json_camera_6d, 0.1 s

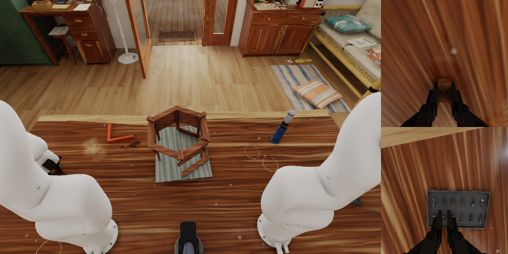R 682 199 795, 19 65 73, -15 76 -64, 8. L -610 205 835, 0 64 77, 35 -72 60, 21. Camera 804, 0 -64 -77
{"right": {"position": [0.682, 0.199, 0.795], "rotation": [0.970, -0.015, -0.241, -0.147, 0.757, -0.637], "gripper": 0.008}, "left": {"position": [-0.610, 0.205, 0.835], "rotation": [-0.937, -0.271, 0.221, 0.349, -0.721, 0.599], "gripper": 0.021}}

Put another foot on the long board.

{"right": {"position": [0.681, 0.199, 0.795], "rotation": [0.970, -0.015, -0.241, -0.147, 0.756, -0.637], "gripper": 0.009}, "left": {"position": [-0.607, 0.189, 0.817], "rotation": [-0.922, -0.297, 0.249, 0.387, -0.710, 0.588], "gripper": 0.000}}
